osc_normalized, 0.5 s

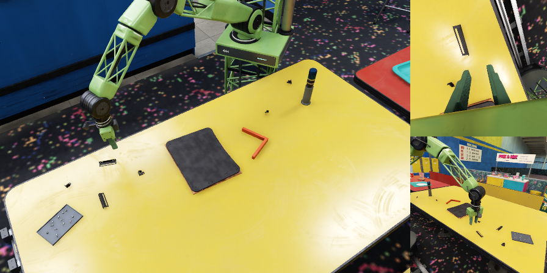R 977 -264 837, -5 7 -100, -78 -63 -1, 34. Base. Camera 1728 532 1971, -61 -30 -73, -41 91 -3

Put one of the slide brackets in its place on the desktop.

[0.276, -0.115, -0.219, 0.019, 0.031, -0.081, 0.35, 0.000, 0.000, 0.000]
